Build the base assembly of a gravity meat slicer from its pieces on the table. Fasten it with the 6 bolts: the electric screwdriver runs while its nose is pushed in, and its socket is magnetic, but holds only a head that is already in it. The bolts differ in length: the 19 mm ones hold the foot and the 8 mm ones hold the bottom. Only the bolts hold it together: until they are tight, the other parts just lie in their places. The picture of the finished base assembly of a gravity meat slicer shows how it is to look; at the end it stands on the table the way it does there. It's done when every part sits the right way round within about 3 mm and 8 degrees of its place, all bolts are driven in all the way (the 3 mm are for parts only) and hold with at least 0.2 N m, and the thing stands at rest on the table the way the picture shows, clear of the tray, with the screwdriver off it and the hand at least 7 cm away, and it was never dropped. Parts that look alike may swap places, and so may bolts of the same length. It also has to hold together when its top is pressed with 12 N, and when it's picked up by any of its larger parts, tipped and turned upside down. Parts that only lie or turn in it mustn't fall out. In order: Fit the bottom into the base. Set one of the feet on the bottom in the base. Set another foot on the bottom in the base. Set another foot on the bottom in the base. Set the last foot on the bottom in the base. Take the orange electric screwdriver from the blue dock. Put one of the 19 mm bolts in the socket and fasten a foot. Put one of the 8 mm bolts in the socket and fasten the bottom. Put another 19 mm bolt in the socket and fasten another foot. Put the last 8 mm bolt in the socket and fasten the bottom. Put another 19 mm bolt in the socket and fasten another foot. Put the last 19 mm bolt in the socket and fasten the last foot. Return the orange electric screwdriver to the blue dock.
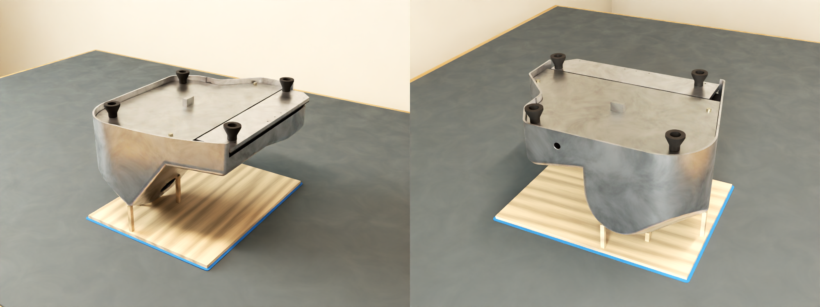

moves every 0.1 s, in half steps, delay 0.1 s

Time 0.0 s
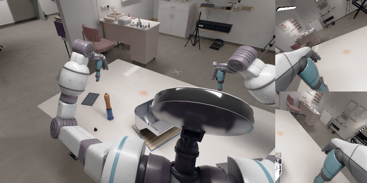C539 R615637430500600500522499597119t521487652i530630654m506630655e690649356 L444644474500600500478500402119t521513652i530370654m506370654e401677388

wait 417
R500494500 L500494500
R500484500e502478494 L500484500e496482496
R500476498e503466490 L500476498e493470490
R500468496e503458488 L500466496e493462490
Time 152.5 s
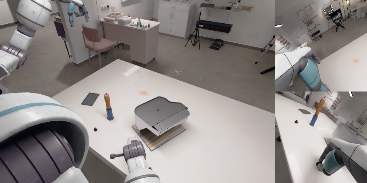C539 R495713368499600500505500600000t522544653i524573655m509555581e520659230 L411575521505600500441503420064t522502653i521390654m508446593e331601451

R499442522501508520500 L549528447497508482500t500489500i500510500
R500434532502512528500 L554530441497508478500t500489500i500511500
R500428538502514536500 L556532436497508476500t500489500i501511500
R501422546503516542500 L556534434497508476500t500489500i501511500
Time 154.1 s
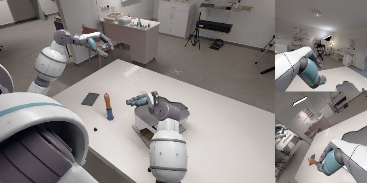C539 R494648410408529526534527590000t522544653i524573655m509555581e521671265 L462603464573562472440538430018t521469653i522415654m508446592e345661416

R506436564497512550500 L552534437486508469500
R504436566495512550500t501505499 L553536443486508473500e551558411
R500438564495512548500 L549532451489506477500
R500444558495512544500 L542526459491504483500
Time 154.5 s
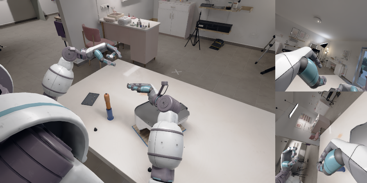C539 R495632424406494533528542586000t522544653i524573655m509555581e515675281 L474609451582542462445544429020t521470653i522414655m508446593e355676396

R499456550494510538500 L534522468493502488500
R499462542496508530500 L529516476498502492500
R498474530495506522500 L521510487
R499482520497504516500 L515508491
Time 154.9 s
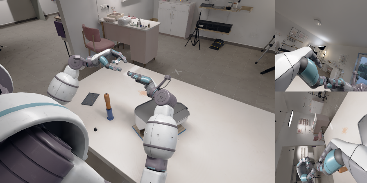C539 R495621435413472539520552583000t522544653i524573655m509555581e509678292 L481613444585534460447546428020t521470653i522414655m508446593e361681386

R499488512499502510500 L510504495498500500500
R500496506500502504500
hold
hold
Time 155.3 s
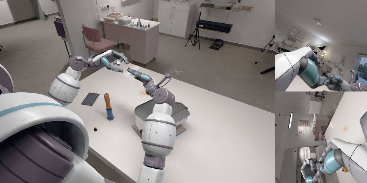C539 R495619437415467541518554582000t522544653i524573655m509555581e507678295 L483613444585534459447545428020t521470653i522414655m508446593e363682384

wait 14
Ri501494498
hold
hold
hold
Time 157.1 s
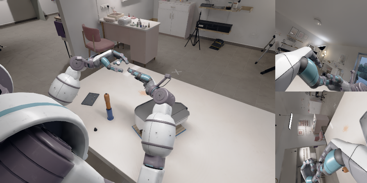C539 R495619437415467541519554582000t522544653i524573655m509555581e507678295 L483613444585534459447545428020t521470653i522414655m508446593e363682385

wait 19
L500502500
L504504498502498500500
L508506496
L516508493502498502500
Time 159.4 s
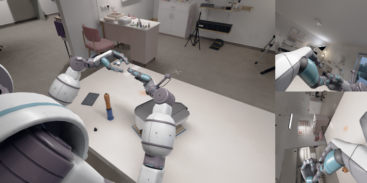C539 R495619437415467541519554582000t522544653i524573655m509555581e507678295 L484614443585534460448546428020t521470653i522414655m508446593e363682384

L519510491502496502500
L519510491
L516508493
L512504495
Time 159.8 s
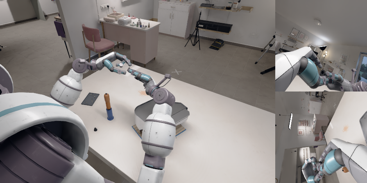C539 R495619437415467541518554582000t522544653i524573655m509555581e507678295 L487616442586535462449546428020t521470653i522414655m508446593e365683382

L508504498e512502495
hold
hold
R500498498
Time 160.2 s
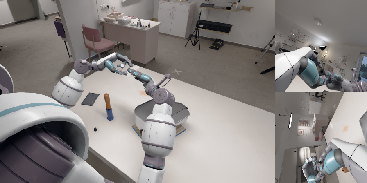C539 R495619437415467541518554582000t522544653i524573655m509555581e507678295 L489617441586535462449546428020t521470653i522414655m508446593e367684381

Lt500496500i500503500
Ri500495498 Lt500495500i500504500
Lt500495500i500504500
Lt500496500i500504500
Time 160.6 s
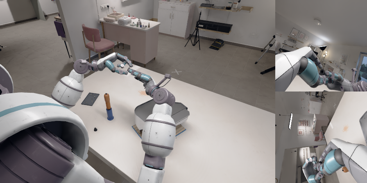C539 R495619437415467541519554582000t522544653i524573654m509555581e507678295 L489617441586535462449546428015t521466653i523416655m508446593e367684381

Ri501495499 Lt500497500i500504500
Lt500497500i501505500
Lt500496500i501505500
Lt500501500i501505500
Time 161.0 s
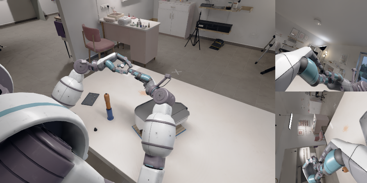C539 R495619437415467541519554582000t522544653i524573655m509555581e507678295 L489617441586535462449546428009t521463653i523421655m508445593e367684381

Lt500499500i500501500
Lt500496499i500503499m500500499
Lt500493498i500504498m500501496
Lt501492498i501506498
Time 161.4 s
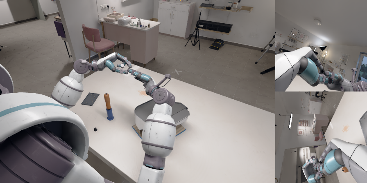C539 R495619437415467541519554582000t522544653i524573655m509555581e507678295 L489617441586535462449546428008t521463653i524423655m508445592e367684381

Lm500500496
Lt501494499m500500496
Rt500505498 Lm500500496
Lm500500496
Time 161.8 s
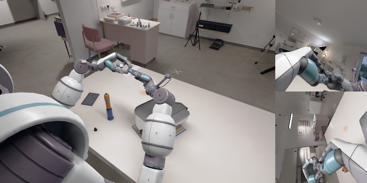C539 R495619437415467541519554582000t522544653i524573655m509555581e507678295 L489617441586535462449546428007t521462653i524423654m509446587e367684381

Lm500500496
hold
Lm500499497
Rt500504499
hold
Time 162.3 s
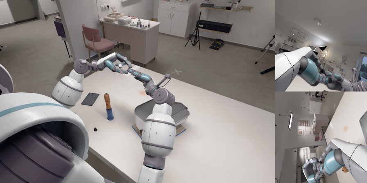C539 R495619437415467541519554582000t522544653i524573655m509555581e507678295 L489617441586535462449546428007t521462653i524423654m509445581e367684381

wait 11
Li500505499
hold
hold
hold
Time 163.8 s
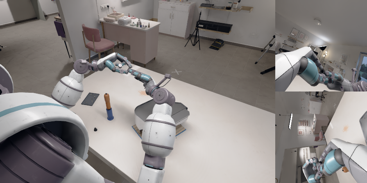C539 R495619437415467541519554582000t522544653i524573655m509555581e507678295 L489617441586535462449546428008t521462653i523423655m509445581e367684381

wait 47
Ri501494498
hold
hold
hold
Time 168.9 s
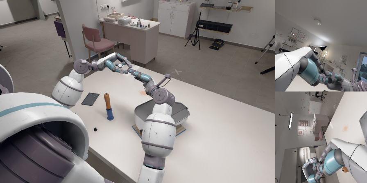C539 R495619437415467541519554582000t522544653i525572654m509555581e507678295 L489617441586535462449546428008t521462653i523423655m509445581e367684381

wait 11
Rt500503499i500496499
Rt500501500i500499500
Rt500499500i500501500
hold
Rt500499500i500501500
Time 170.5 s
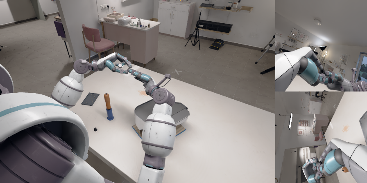C539 R495619437415467541519554582001t522543653i524573655m509555581e507678295 L489617441586535462449546428008t521462653i523423655m509445581e367684381

Rt500499500
Rt500497500i500503500
Rt500493500i499508500m500500502
hold
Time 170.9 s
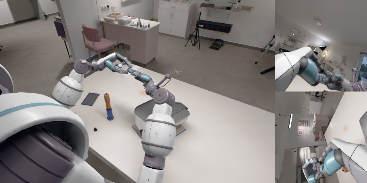C539 R495619437415467541519554582003t522542653i524575655m509555581e507678295 L489617441586535462449546428007t521462653i523423655m509445581e367684381

Rt500495500i499504500m500497506
Rm500497506
Rm500498506
R502500500m500500503
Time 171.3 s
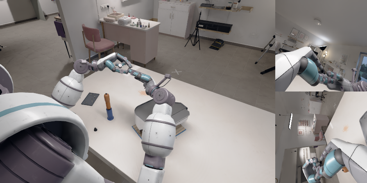C539 R495619437415467541519554582012t521535653i523582655m509553586e507678295 L489617441586535462449546428007t521462653i523423655m509445581e367684381

R510504495m500500503e496502500
R521508491m500501502
R535514486m500501502
R543516481m500501502
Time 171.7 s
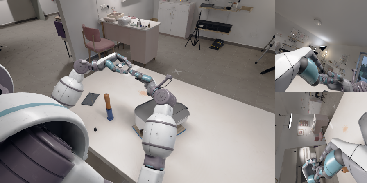C539 R497620436415467541519554582012t521535653i523582655m509552590e507679294 L489617441586535462449546427007t521462653i523423655m509445581e367684381

R533516484m500501502
R519510487500498498500 L502500498500500502500
R513512481499496490500 L502504498502498506500
R514518469499494484500t500499500i500501500 L504512496503498510500
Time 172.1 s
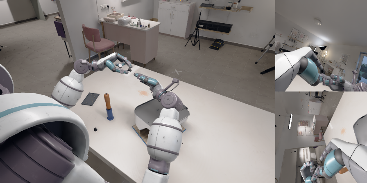C539 R504623433415467541519554582012t521535653i523582655m509554592e509678291 L489617441585535462449546428007t521462653i523423655m509445581e367684381

R519526455499492478500 L507522490505496516500
R520532443498488470500 L511530485505494522500
R522538429500486462500 L517540481508492530500
R519544421499484456500 L521550477510492535500
